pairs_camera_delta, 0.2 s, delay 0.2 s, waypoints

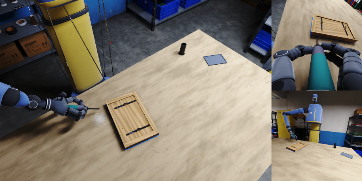R -285 100 1013, 77 15 62, 41 62 -66, 20, tips 0 -22 157, 15 20 159, -15 21 158. Base. Camera 954, 1 -60 -80

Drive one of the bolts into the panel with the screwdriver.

position x=+15 y=+7 z=+19 rotation rx=-0.3 ry=+0.3 rz=+0.0 grip=-15 thumb thumb_x=+0 thumb_y=+15 thumb_z=-8 index index_x=+0 index_y=-10 index_z=-4 middle middle_x=+0 middle_y=-12 middle_z=-5 | base forward=+0 left=-1 turn_left=+0.0
